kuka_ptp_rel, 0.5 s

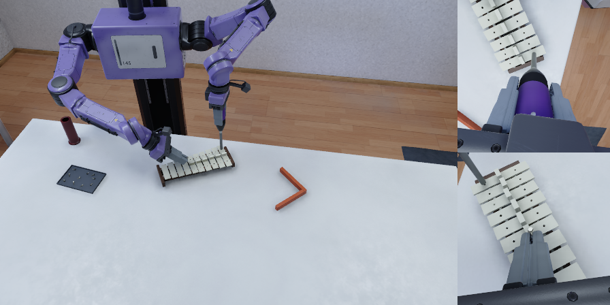R joints 80 5 91 64 96 56 -58, 549 185 64, 0 73 -69, 100 1 1, 2. L joints 153 55 32 106 -30 -98 -43, 470 322 190, 0 0 -100, -97 25 0, 37. Torso joints 629. Base. Camera 1466 341 1040, -70 1 -72, 2 100 -1

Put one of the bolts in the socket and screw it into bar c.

R: PTP_REL {A1 -1.39, A2 -1.01, A3 -0.17, A4 -1.74, A5 0.24, A6 -0.48, A7 -1.24}
R: GRIP(0.0)
L: PTP_REL {A1 0.14, A2 0.27, A3 -0.10, A4 0.09, A5 -0.08, A6 -0.15, A7 -0.01}
L: GRIP(29.4)
